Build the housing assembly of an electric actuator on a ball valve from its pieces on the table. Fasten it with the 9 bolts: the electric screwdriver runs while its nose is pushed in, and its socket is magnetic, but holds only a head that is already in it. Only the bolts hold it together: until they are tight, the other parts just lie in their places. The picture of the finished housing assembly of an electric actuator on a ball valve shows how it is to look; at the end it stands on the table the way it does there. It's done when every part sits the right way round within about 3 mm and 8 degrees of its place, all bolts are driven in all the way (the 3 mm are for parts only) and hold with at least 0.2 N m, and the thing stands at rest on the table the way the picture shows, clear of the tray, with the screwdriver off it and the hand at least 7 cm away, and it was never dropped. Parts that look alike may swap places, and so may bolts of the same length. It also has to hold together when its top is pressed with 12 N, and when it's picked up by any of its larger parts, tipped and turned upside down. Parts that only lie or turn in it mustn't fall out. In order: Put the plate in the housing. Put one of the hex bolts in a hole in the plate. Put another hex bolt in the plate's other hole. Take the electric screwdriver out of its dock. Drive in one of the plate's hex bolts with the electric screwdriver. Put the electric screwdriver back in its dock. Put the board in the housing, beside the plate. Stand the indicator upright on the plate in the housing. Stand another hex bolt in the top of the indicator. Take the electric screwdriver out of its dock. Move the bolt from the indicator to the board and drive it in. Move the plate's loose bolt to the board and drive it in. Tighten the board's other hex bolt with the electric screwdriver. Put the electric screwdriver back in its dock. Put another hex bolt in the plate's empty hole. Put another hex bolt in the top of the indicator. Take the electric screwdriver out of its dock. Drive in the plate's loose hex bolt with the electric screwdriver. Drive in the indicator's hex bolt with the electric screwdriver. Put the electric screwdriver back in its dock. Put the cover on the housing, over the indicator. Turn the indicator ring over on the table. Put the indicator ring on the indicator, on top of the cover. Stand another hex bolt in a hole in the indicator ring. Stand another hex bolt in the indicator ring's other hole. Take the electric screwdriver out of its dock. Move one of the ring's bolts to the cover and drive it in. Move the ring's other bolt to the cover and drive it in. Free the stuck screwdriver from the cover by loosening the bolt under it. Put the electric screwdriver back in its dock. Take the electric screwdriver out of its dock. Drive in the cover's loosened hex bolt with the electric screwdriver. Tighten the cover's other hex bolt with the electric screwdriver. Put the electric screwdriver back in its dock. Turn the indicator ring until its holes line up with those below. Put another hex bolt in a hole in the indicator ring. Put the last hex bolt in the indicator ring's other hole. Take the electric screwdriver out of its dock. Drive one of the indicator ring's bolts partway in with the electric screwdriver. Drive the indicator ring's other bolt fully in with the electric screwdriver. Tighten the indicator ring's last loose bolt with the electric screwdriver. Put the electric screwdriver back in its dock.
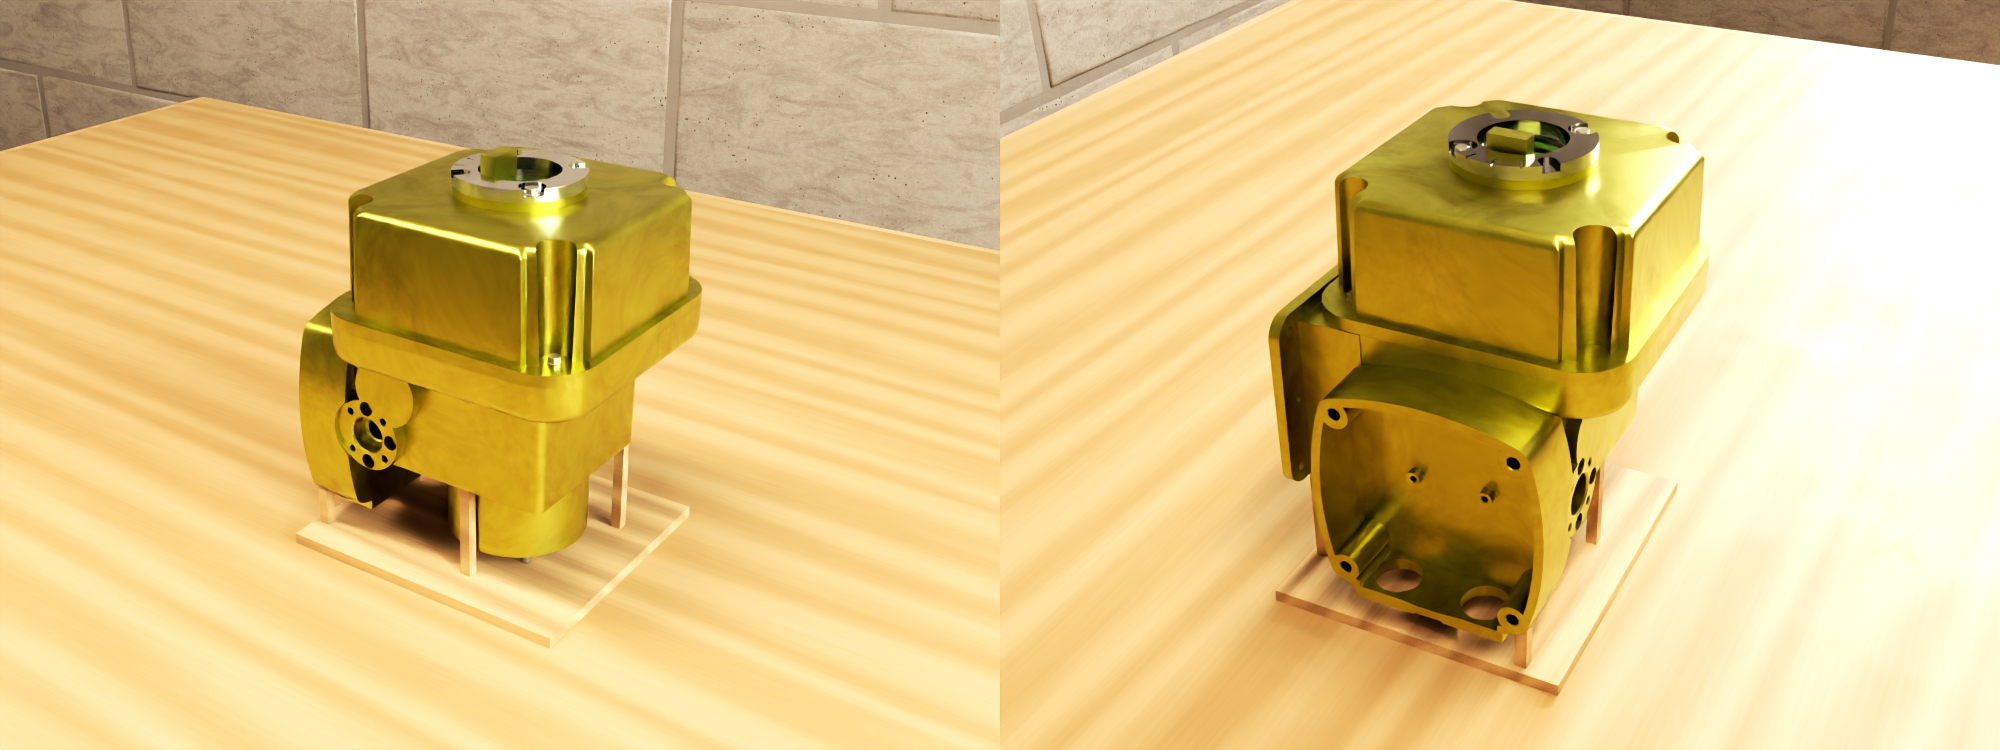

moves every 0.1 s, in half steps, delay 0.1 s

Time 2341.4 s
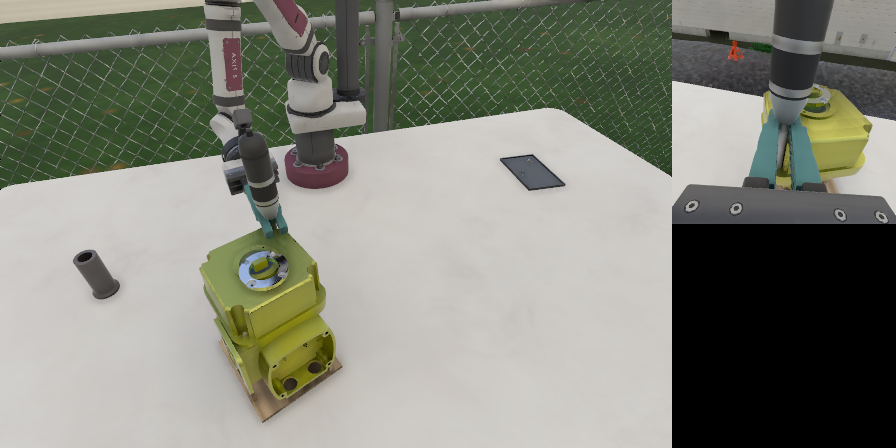C541 R476590350539522410408502461010

hold
hold
hold
hold
hold
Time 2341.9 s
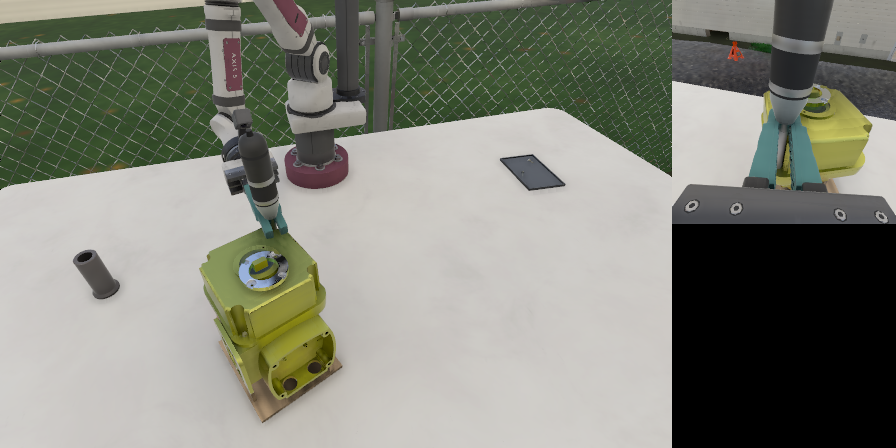C541 R476590350539522411408502461010

hold
hold
hold
hold
hold
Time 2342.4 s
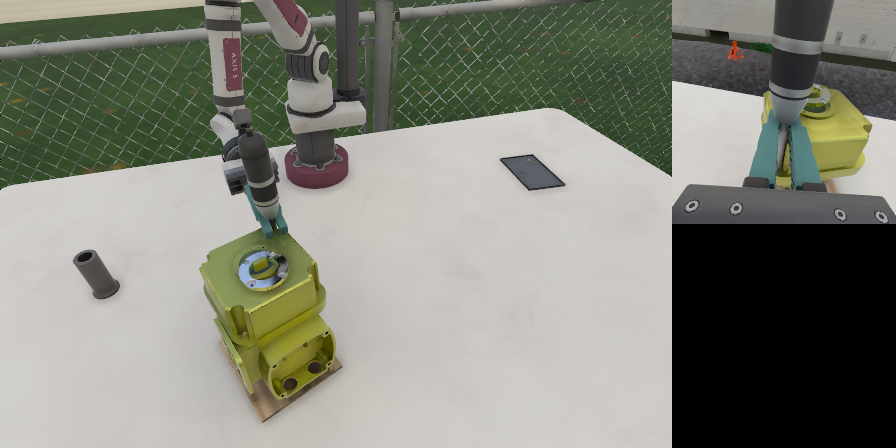C541 R476590350539522410408502461010

hold
hold
hold
hold
hold
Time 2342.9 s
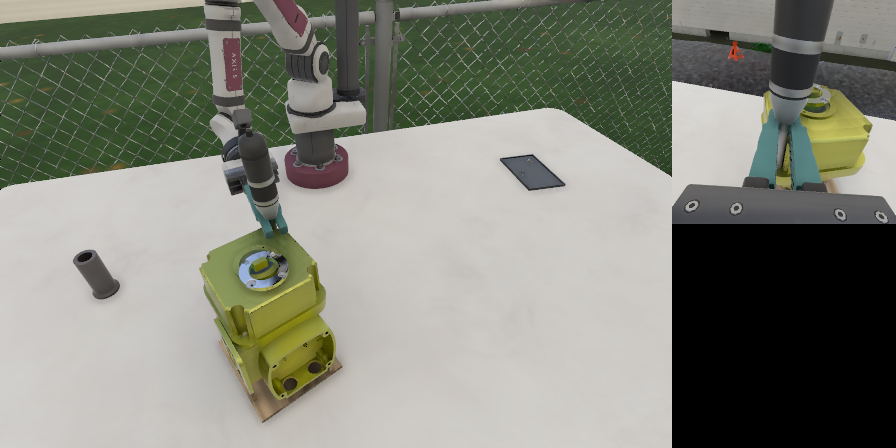C541 R476590350539522411408502461010

hold
hold
hold
hold
hold
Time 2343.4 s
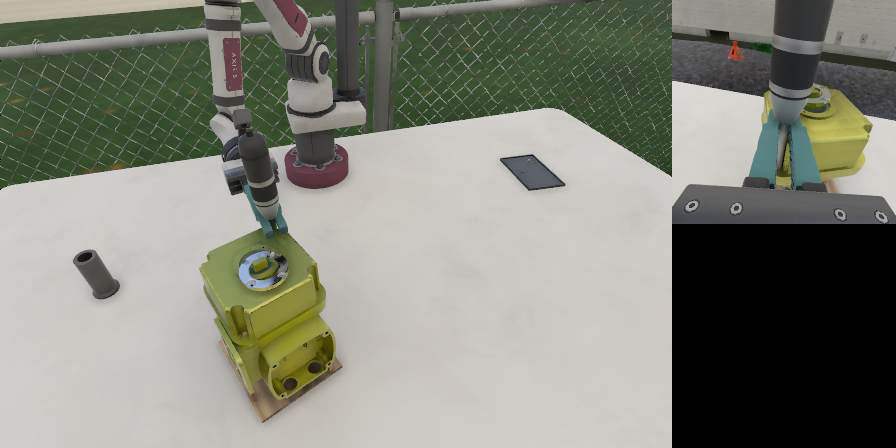C541 R476590350539522411408502461010

hold
hold
hold
hold
hold
